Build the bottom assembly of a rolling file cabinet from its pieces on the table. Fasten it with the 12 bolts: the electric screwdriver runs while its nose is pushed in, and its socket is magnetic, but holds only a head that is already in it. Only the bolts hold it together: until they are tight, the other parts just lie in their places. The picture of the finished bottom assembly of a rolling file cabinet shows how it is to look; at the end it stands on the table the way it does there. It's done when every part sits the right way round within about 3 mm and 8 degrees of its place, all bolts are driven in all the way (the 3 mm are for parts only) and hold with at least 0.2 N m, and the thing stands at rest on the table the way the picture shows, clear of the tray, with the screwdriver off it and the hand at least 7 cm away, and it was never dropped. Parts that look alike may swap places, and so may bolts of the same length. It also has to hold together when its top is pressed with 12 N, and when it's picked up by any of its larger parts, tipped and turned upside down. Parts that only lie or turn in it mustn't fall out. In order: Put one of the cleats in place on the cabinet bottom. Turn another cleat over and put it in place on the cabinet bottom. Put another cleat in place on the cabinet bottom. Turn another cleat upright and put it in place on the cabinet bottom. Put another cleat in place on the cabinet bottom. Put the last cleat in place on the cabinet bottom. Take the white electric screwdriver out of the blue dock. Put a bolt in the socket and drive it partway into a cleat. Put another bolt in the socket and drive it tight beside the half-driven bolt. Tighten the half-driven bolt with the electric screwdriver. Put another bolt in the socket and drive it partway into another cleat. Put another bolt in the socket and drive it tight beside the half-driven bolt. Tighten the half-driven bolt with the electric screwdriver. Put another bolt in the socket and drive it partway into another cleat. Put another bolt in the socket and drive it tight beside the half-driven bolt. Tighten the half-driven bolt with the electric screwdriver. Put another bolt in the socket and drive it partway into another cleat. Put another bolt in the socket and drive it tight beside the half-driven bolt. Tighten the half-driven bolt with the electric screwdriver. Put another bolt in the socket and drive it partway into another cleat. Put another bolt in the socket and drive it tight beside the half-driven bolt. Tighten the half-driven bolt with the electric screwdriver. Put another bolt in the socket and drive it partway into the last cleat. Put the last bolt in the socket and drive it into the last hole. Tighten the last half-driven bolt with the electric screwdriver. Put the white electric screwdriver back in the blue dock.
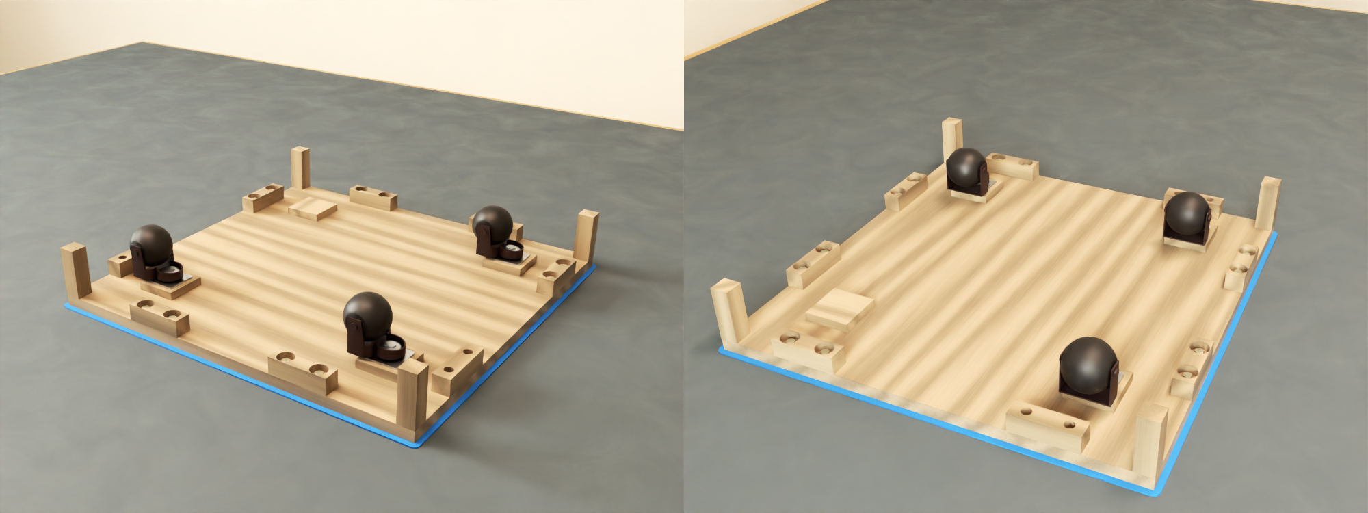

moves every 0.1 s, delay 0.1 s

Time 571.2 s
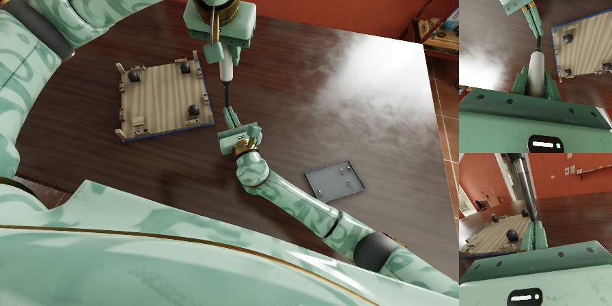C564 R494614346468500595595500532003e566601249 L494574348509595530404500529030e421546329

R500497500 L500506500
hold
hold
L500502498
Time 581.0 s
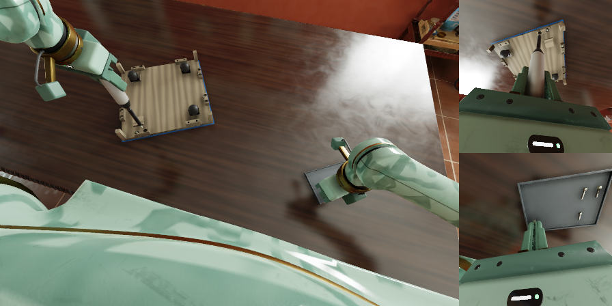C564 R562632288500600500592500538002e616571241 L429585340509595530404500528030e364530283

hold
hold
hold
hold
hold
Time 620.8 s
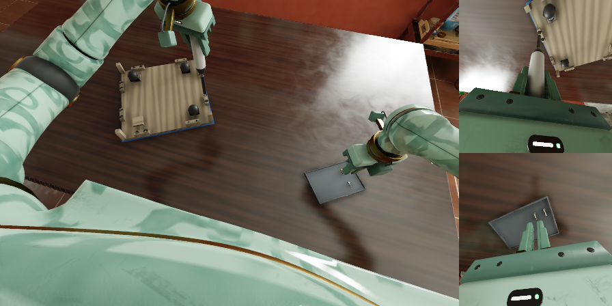C564 R580628303500600501599500512008e620563243 L476584370514595528411500545030e413564320

R500514502499495500500
R500514502500496500500
R500511501500497500500
R500508500
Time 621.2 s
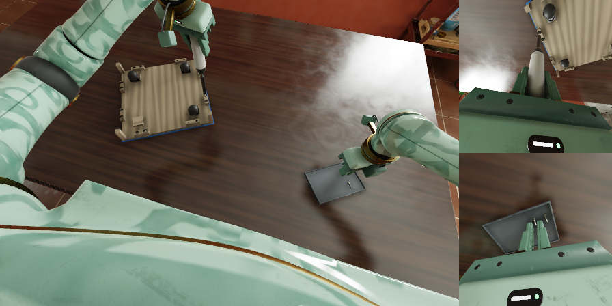C564 R580633304500600500598500518008e618565244 L476584370514595528411500545030e413564320

R500506500
hold
hold
R500499499500500500497
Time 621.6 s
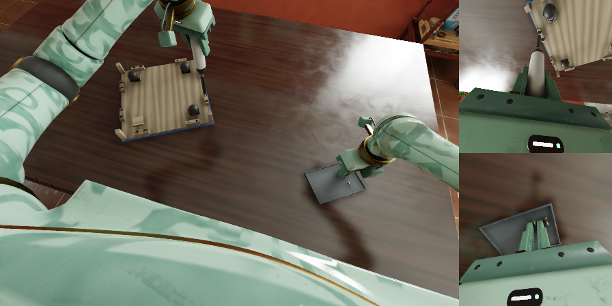C564 R580636304500600500598500519008e618566244 L476584370514595528411500545030e413564320

hold
R500500499500500500497
hold
hold
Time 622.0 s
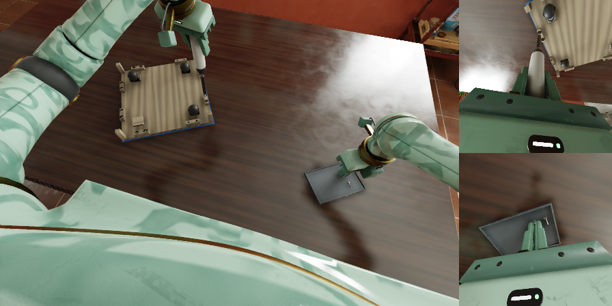C564 R580636304500600500598500519002e618566244 L476584370514595528411500545030e413564320

R500500499500500500504
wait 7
R500499500500500500509
R500496500
R499492500
R500490500
R500490500
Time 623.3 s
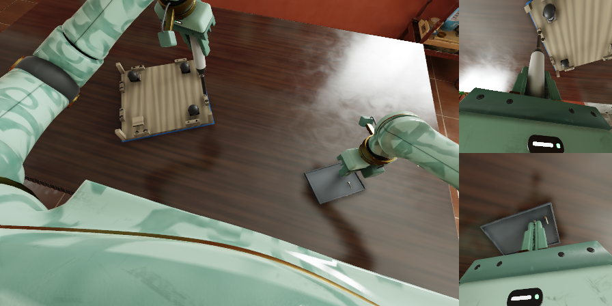C564 R580634304500600500598501519002e618566244 L476584370514595528411500545030e413564320

hold
R499498500500500500509
hold
hold
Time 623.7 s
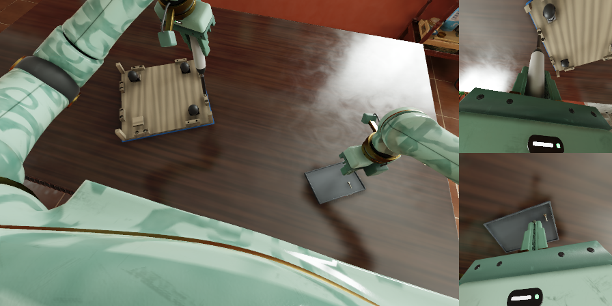C564 R580632304500600500598501519002e618565244 L476584370514595528411500545030e413564320

hold
hold
hold
hold
R500499499500500500509
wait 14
L500502499
L500510500
L501515501
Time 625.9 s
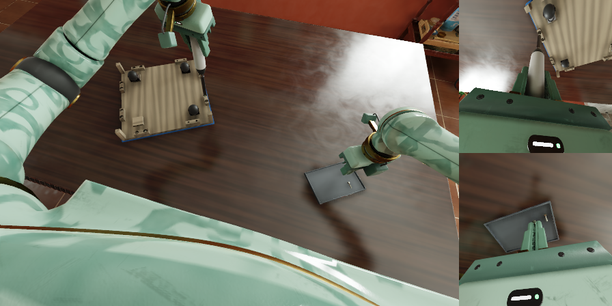C564 R580632304500600500598501519003e618565244 L476585370514595528411500545030e413564320

L501513500
L500509500
L500504500
L500502500
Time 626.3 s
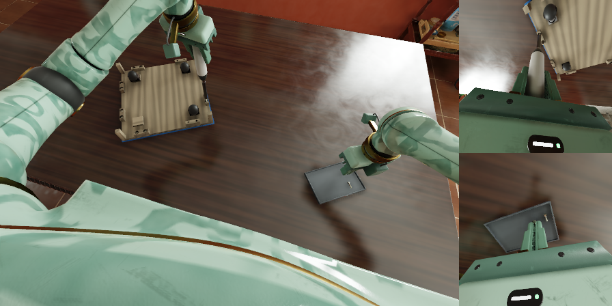C564 R580632304500600500598501519003e618565244 L476591371514595528411500545030e414568319

L500501499
hold
L500499500
L500499501
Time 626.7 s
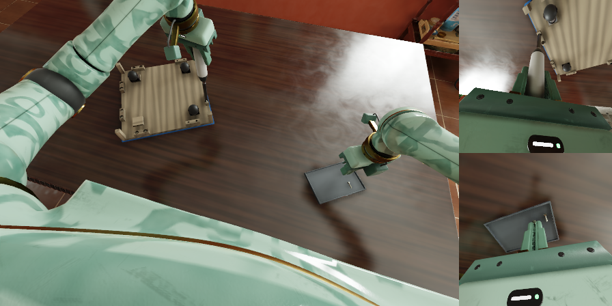C564 R580632304500600500598501519003e618565244 L476592371514595528411500545030e414568318

L499499501
L498498499
L498498497
L500499496
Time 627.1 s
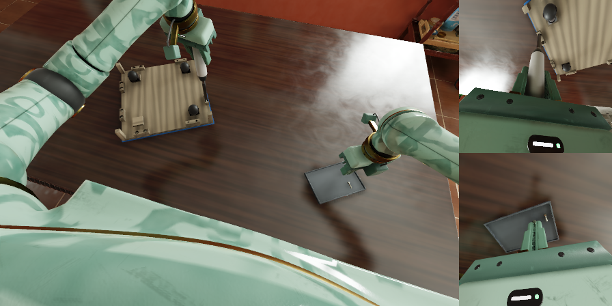C564 R580632304500600500598501519003e618565244 L476592371515595528411500545030e414568318

hold
L502499500
L502498502
L501499502
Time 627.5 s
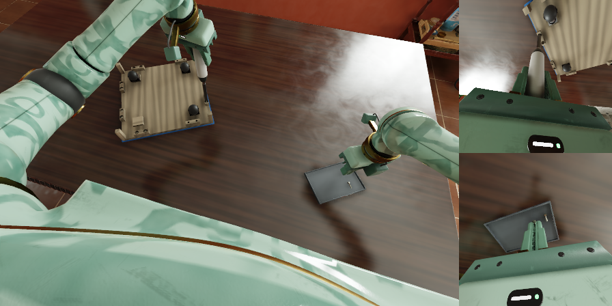C564 R580632304500600500598500519003e619565244 L477592371514595528411500545030e413568318

hold
L498500499
L498500498
hold
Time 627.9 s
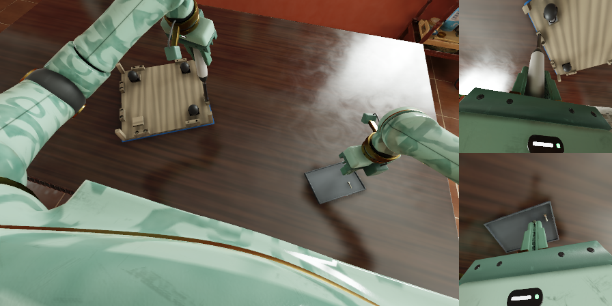C564 R580632304500600500598501519003e618565244 L476592371514595528411500545030e414568318

hold
hold
hold
hold
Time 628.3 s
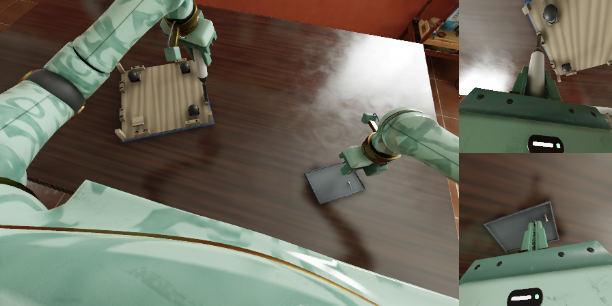C564 R580632304500600500598501519003e618565244 L476593371514595528411500545030e413568318

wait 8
L500500499
L500501499
L499501499e502505498
L499501499
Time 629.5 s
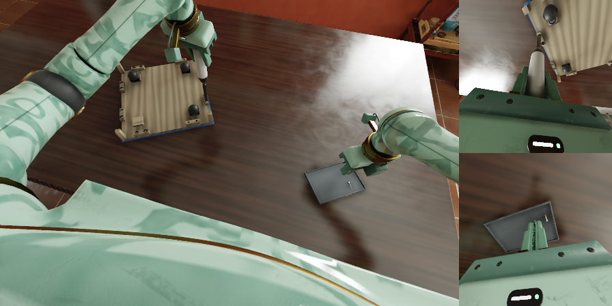C564 R580632304500600500598501519003e618565244 L476593371514595528411500545030e413569318

hold
L501500499
hold
L501499501
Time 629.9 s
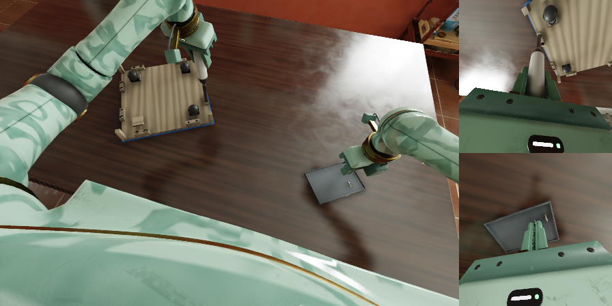C564 R580632304500600500598500519003e619565244 L476594371514595528411500545030e414570317

L500500501
L499500500
L498500499
L498499497
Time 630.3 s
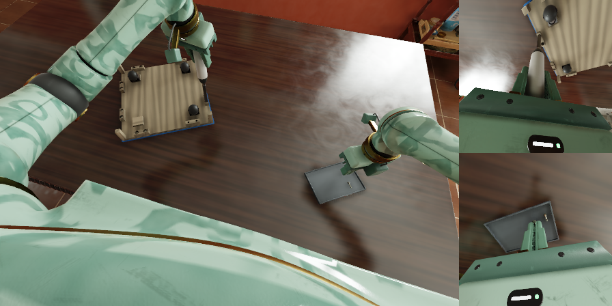C564 R580632304500600500598501519003e618565244 L476594371514595527411501545030e414570317

L499500497
L500500497
L501500498
L501500500
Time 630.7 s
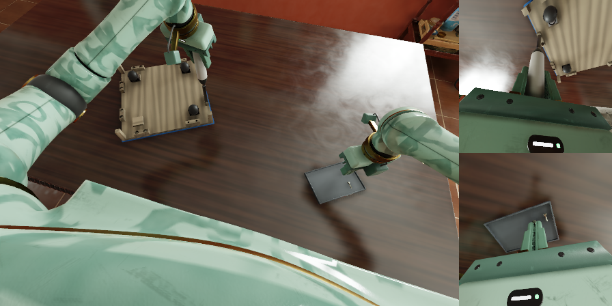C564 R580632304500600500598501519003e618565244 L476594370515595529411500545030e413570317

L501500501
L501500502
L500500501
L498500501
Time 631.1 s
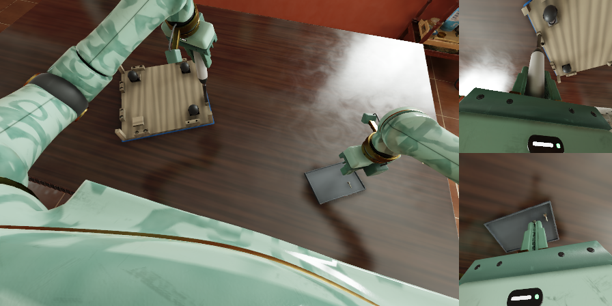C564 R580632304500600500598500519003e619565244 L476594371514595527411500545030e414570317

L498500500
L499500499
L500500499
L500500499
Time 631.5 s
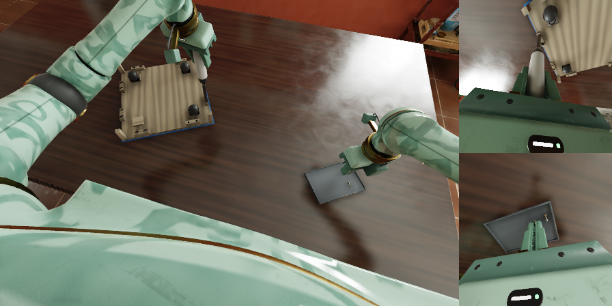C564 R580632304500600500598501519003e618565244 L476594371515595528411501545030e414570317

hold
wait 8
L500502499
L500503499
R500500500 L500504499
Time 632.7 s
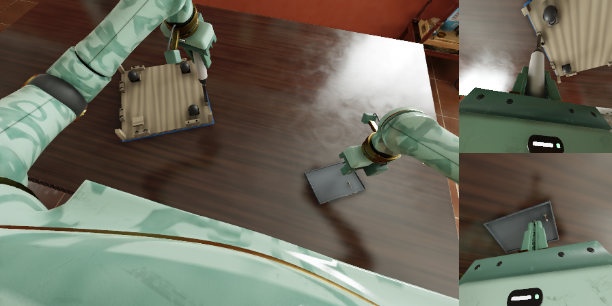C564 R580632304500600500598500519003e618565244 L476594371515595528411500545030e414570317

L499504499
hold
hold
hold
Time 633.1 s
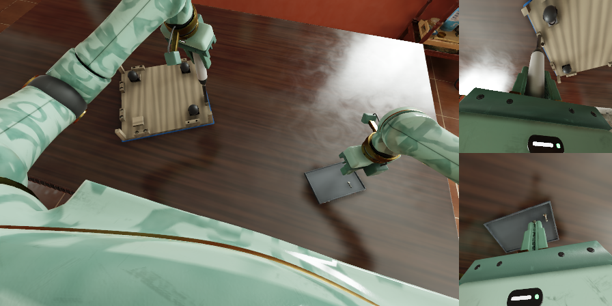C564 R580632304500600500598501519003e618565244 L476594370515595528411500545030e413571317

hold
hold
L499503500
hold
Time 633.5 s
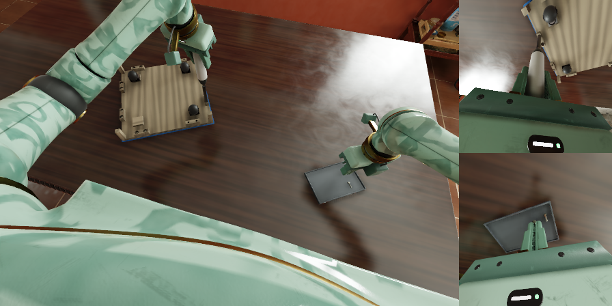C564 R580632304500600500598501519003e618565244 L476594370515595528411500545030e413571317

hold
L500501500
L500499500
L500499499
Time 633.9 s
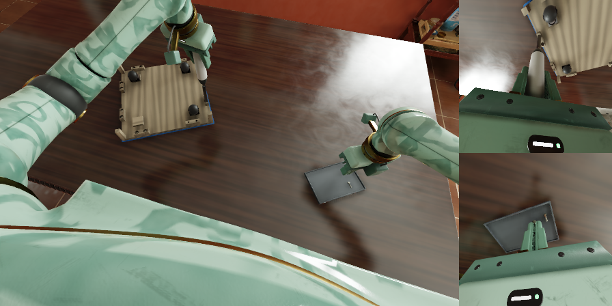C564 R580632304500600500598501519003e618565244 L476594371515595528411501545030e413570317

hold
hold
hold
hold
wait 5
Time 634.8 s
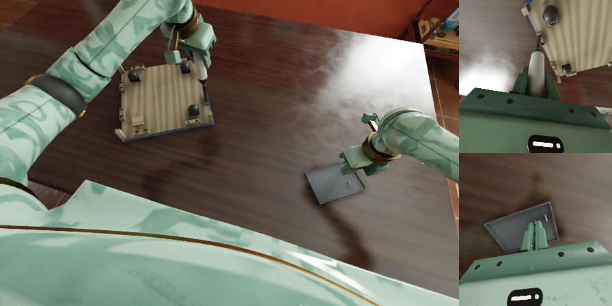C564 R580632304500600500598501519003e618565244 L476594370515595528411500545030e413570317

hold
hold
R498497500502500499500 L499497500
R495490502506501498500 L499488499
R488485507513503498500 L501479498
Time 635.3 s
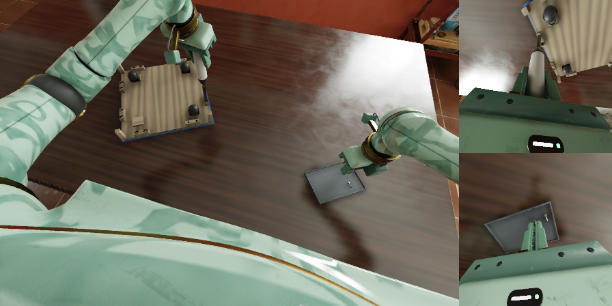C564 R579631304501600502598499518003e619564244 L476594370515595528411501545030e413570317

R478484513523506496500 L506474495
R470486518530508495500 L515476491
R466489521534508496500 L526479484500499500500
R465490523536507497500 L536483479500498500500e523488512
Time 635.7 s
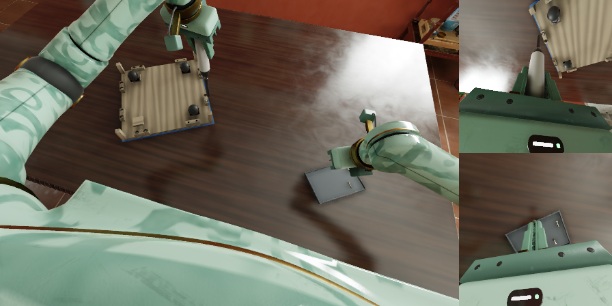C564 R569624311508593535599489507003e618567242 L480584368514595528411500545030e415564321

R466489523537507498500 L541485477500498500500
R467488523537507499500 L542486476
R466487525538506499500 L542486475500499499500
R466486526538505500500 L542485474500498499500e534484509
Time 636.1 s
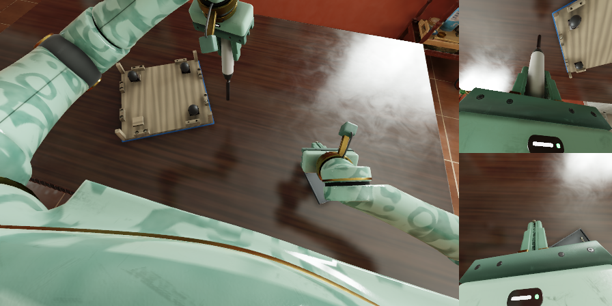C564 R555620320516563576599487490003e609580240 L497578358513595528410500543030e425558326

R466486525537504500500 L541484474
R468488522535502500500 L541484474500498500500
R472490518530501500500 L540485473e537480503
R477492514523500501500 L539486473500499500500
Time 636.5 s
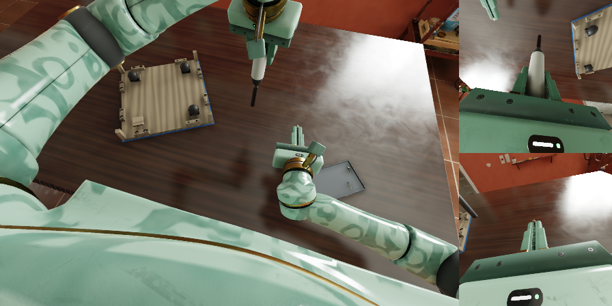C564 R542615331521518596598496480003e594593242 L515572347512595529408500540030e440550330

R485495507514499500500 L538486475501499499500
R492498502507499500500 L535486479501498499500
R497500500503500500500 L529488483e529488495
L521491488
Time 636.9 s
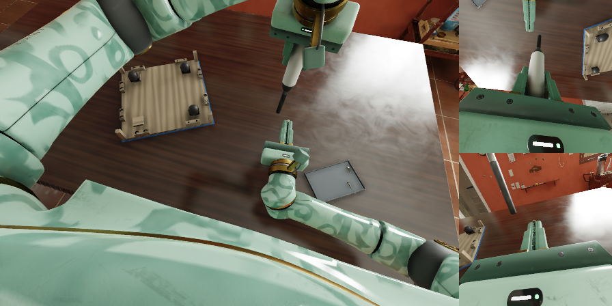C564 R536613334520500598598500480003e586596245 L531567338511595530407499537030e456541329

L512495493
L506497497
hold
hold
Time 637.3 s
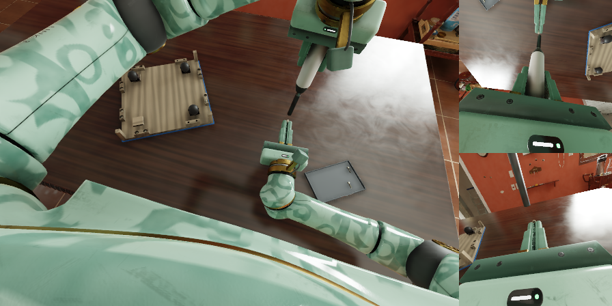C564 R536613334521500598598500479003e586596245 L536566335512595530407500538030e462539328

hold
hold
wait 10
L501504500
L502511501
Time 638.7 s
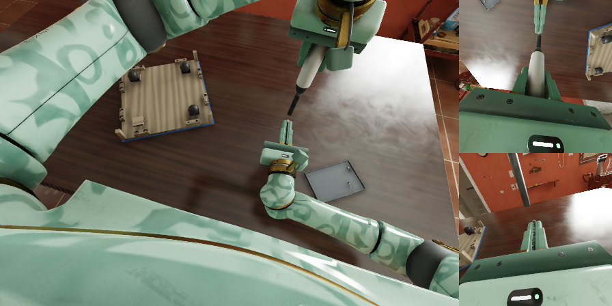C564 R536613334521500598598500479003e586596245 L536566335512595530407500538030e462539328

L502515501
L500513500
L500509499
L499506498
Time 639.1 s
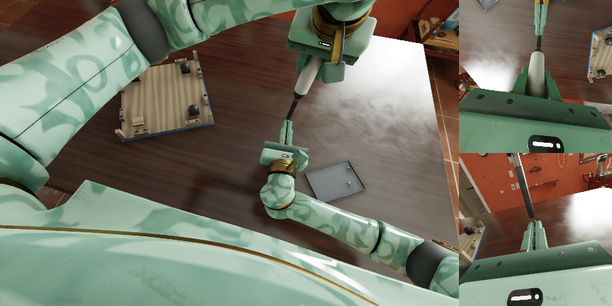C564 R536613334521500598598500479003e586596245 L536572336512595530407500538030e462544327

R500499500 L500504498
L500504498
L500505499
L499506500
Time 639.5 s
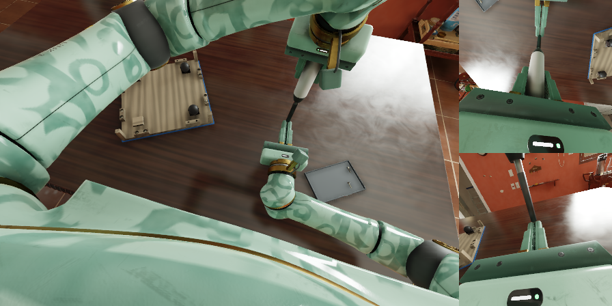C564 R536614334520501598598500480003e586596245 L536574335512595530407500538030e462546327

hold
L498503499
L499502498e501504499
hold
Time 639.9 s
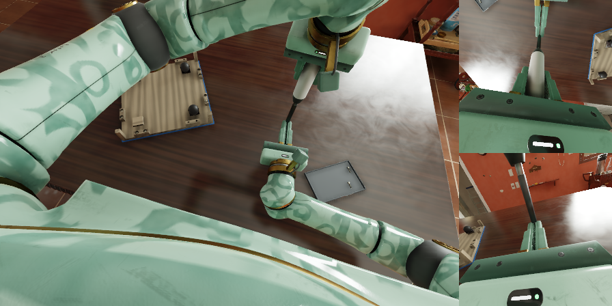C564 R536614334520501598598500480003e586596245 L536574335513595530407501538030e462546326

L500500498499500501500
L499497499
L499497499
hold
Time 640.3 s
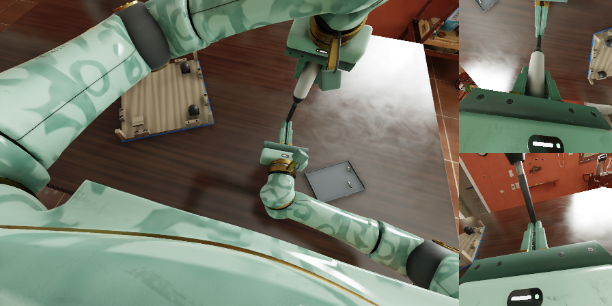C564 R536613334520500598598500480003e586596245 L536573335512595530407500537030e462546326

hold
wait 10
R500499500501500500518
hold
R500499499500500500500
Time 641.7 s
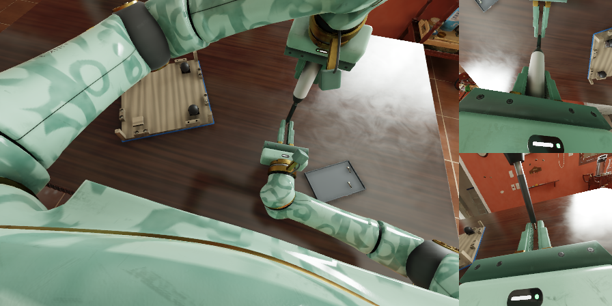C564 R536613334520499598598500480020e586596245 L536574335512595529407500538030e462546326

L500498500
hold
R498500495 L500493500
R497502489e501500496 L500485500
